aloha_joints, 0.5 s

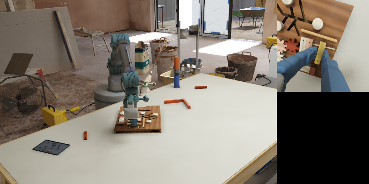R joints 32 51 63 1 72 102, 608 -355 40, -7 8 -99, 70 -70 -10, 19. Torso joints 16. Base. Camera 1691 -1251 713, -71 62 -34, 67 74 -5
[0.559, 0.894, 1.094, 0.023, 1.252, 1.785, 0.21, 0.016, 0.000, 0.000, 0.000]

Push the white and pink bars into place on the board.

[0.556, 0.868, 1.144, 0.023, 1.230, 1.788, 0.21, 0.016, 0.000, 0.000, 0.000]
